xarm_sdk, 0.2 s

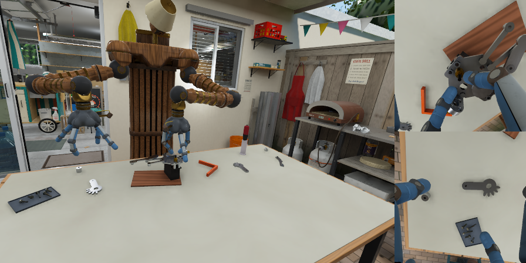R 567 -381 182, -1 0 -100, 90 -44 -1, 130, tips 0 -80 179, 142 0 161, 0 70 179, -146 0 158. L 648 29 168, -2 0 -100, 6 -100 0, 23, tips 0 21 179, 146 0 158, 0 -22 179, -146 0 158. Base. Camera 1548 -196 540, -90 33 -27, 33 94 7
right.set_servo_cartesian([567.1, -381.2, 182.2, -179.5, 0.2, 63.6])
right.set_gripper_position(566)
right.move_thumb(0.0, -79.9, 178.7)
right.move_index(141.9, 0.1, 161.2)
right.move_middle(0.0, 69.8, 178.9)
right.move_ring(-145.7, 0.2, 157.8)
left.set_servo_cartesian([648.2, 28.5, 168.0, 179.9, 0.9, 3.7])
left.set_gripper_position(100)
left.move_thumb(0.0, 21.0, 178.6)
left.move_index(145.9, 0.0, 157.7)
left.move_middle(0.3, -21.5, 178.9)
left.move_ring(-145.9, 0.0, 157.7)
base.move(0.0, 0.0, 0.0)

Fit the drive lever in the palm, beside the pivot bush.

right.set_servo_cartesian([580.7, -375.9, 159.0, -179.9, 0.2, 54.1])
right.set_gripper_position(486)
right.move_thumb(0.0, -70.9, 178.7)
right.move_index(145.6, 0.1, 157.8)
right.move_middle(0.0, 57.8, 178.9)
left.set_servo_cartesian([648.3, 28.6, 167.7, 179.9, 1.0, 3.7])
left.move_thumb(0.0, 20.6, 178.6)
left.move_index(146.0, 0.0, 157.9)
left.move_middle(0.3, -21.7, 178.9)
left.move_ring(-146.0, 0.0, 158.0)
base.move(0.0, -0.1, 0.0)
